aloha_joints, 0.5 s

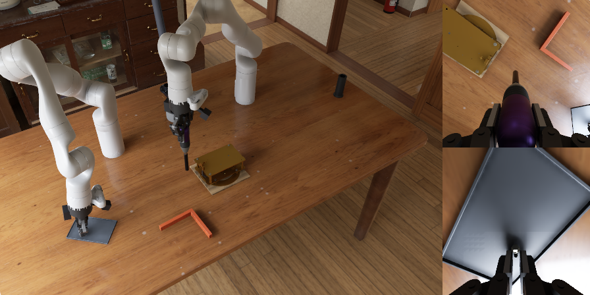R joints -51 43 -32 116 57 37 58, 398 -570 30, -3 -17 -99, 99 -15 0, 8. L joints 59 46 15 39 -11 95 -86, 421 -175 298, 1 -1 -100, 59 -81 2, 34. Camera 1343 -610 1194, -61 39 -69, 53 85 0
[1.038, 0.804, 0.270, 0.684, -0.191, 1.655, -1.499, 0.40, -0.887, 0.754, -0.561, 2.020, 1.002, 0.653, 1.009, 0.09]

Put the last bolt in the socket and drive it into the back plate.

[1.037, 0.803, 0.270, 0.682, -0.191, 1.657, -1.499, 0.00, -0.887, 0.753, -0.561, 2.020, 1.002, 0.652, 1.009, 0.00]
